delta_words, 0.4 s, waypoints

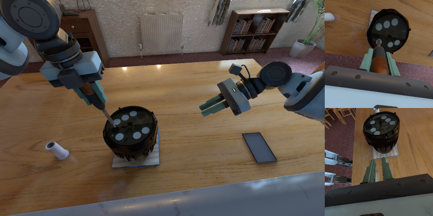R 144 359 304, -80 59 -10, -13 0 99, 16. L -186 273 273, 11 99 2, 99 -11 12, 30. Base. Camera 629, 0 75 66, 100 0 0

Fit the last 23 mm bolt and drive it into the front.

R right 6 L left 32 down 8 tipnear 1 tipleft 6 close 29
